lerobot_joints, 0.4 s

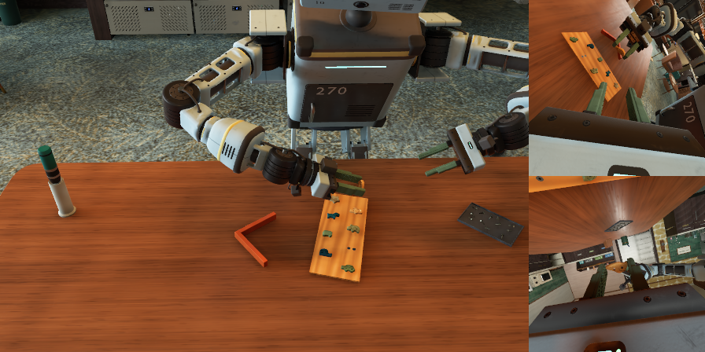R joints 111 47 -99 106 -26 29 -80, 487 -30 163, -1 95 -32, -100 0 4, 37. L joints 127 65 -108 115 -31 41 -37, 456 144 202, 0 -89 -46, -80 -28 53, 35. Torso joints 372. Base. Camera 1353 -278 893, -78 1 -63, 2 100 0
{"right_j1.pos": 111.3, "right_j2.pos": 46.6, "right_j3.pos": -98.8, "right_j4.pos": 105.9, "right_j5.pos": -25.8, "right_j6.pos": 29.3, "right_j7.pos": -79.7, "right_grip.pos": 33, "left_j1.pos": 127.4, "left_j2.pos": 64.7, "left_j3.pos": -107.5, "left_j4.pos": 115.0, "left_j5.pos": -30.9, "left_j6.pos": 41.0, "left_j7.pos": -37.1, "left_grip.pos": 32, "t1.pos": 371.8, "forward.pos": 0.0, "left.pos": 0.0, "turn_left.pos": 0.0}

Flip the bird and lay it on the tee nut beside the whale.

{"right_j1.pos": 127.9, "right_j2.pos": 38.9, "right_j3.pos": -117.8, "right_j4.pos": 103.4, "right_j5.pos": -27.5, "right_j6.pos": 26.7, "right_j7.pos": -51.1, "right_grip.pos": 28, "left_j1.pos": 136.3, "left_j2.pos": 68.6, "left_j3.pos": -108.9, "left_j4.pos": 115.0, "left_j5.pos": -50.3, "left_j6.pos": 57.4, "left_j7.pos": -36.2, "left_grip.pos": 32, "t1.pos": 380.1, "forward.pos": 0.0, "left.pos": 0.0, "turn_left.pos": 0.0}
